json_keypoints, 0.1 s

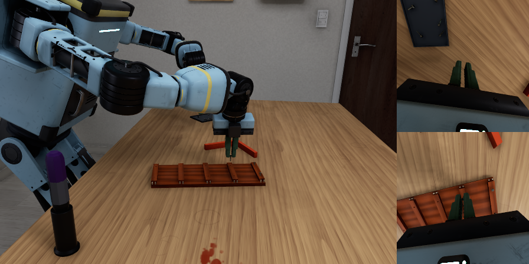R 568 -160 57, -3 19 -98, 99 17 0, 6. L 427 250 70, 10 8 -99, 46 -89 -3, 9. Base. Camera 581 -1079 431, -11 94 -32, 99 12 1
{"right": {"points": [571.1, -183.2, 174.8, 554.9, -162.1, 57.1, 580.5, -157.8, 57.2]}, "left": {"points": [415.4, 240.4, 189.0, 434.1, 237.3, 69.6, 420.7, 263.1, 70.4]}, "base": [0.0, 0.0, 0.000]}

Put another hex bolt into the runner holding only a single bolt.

{"right": {"points": [571.0, -183.2, 174.4, 557.7, -161.6, 56.7, 577.5, -158.3, 56.8]}, "left": {"points": [408.1, 253.6, 183.6, 429.8, 268.7, 65.6, 409.1, 289.6, 68.2]}}
